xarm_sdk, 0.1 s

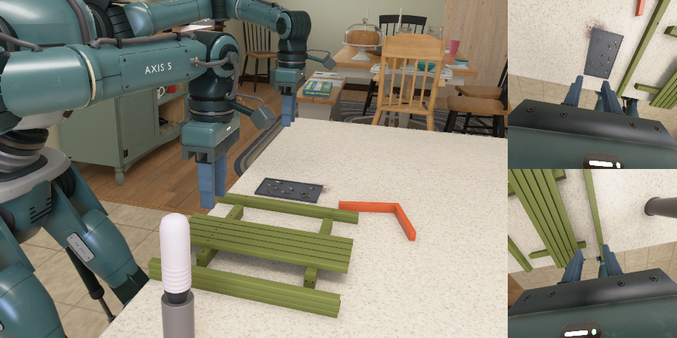R 449 -123 159, 1 0 -100, 2 -100 0, 36. L 459 306 171, 0 0 -100, 2 -100 0, 34. Base. Camera 698 -715 452, -28 89 -36, 95 31 2
right.set_servo_cartesian([449.0, -122.9, 158.7, -179.9, -0.3, 1.2])
right.set_gripper_position(278)
left.set_servo_cartesian([459.3, 305.5, 170.9, -180.0, 0.1, 1.2])
left.set_gripper_position(264)
base.move(0.0, 0.0, 0.0)

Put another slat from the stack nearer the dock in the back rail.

right.set_servo_cartesian([449.1, -123.9, 154.7, -179.9, -0.3, 1.2])
right.set_gripper_position(255)
left.set_servo_cartesian([459.5, 305.7, 170.7, -179.9, 0.2, 1.2])
